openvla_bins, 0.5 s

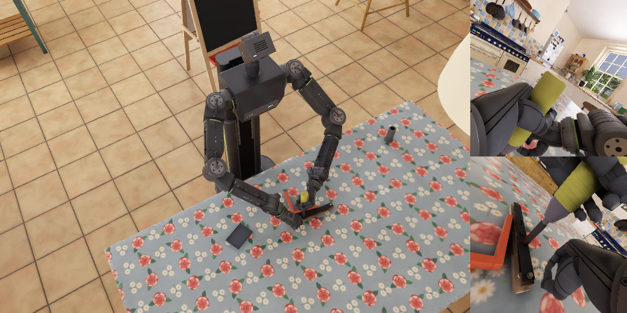R 285 325 1890, 20 62 76, 92 14 -36, 0, tips 14 34 90, 16 42 91, 5 38 53, -9 36 47, -19 35 43. L 275 221 1798, -87 49 -2, -39 -65 65, 0, tips 15 -39 99, 18 -43 105, 4 -34 100, -10 -38 103, -23 -42 91. Base. Camera 2513, -6 -60 -80

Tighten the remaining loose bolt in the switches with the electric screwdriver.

128 128 128 128 128 128 1 128 128 128 128 128 128 128 128 128 128 128 128 128 128 128 128 127 127 129 128 128 0 128 128 128 128 128 128 128 128 128 128 128 128 128 128 128 128 128 128
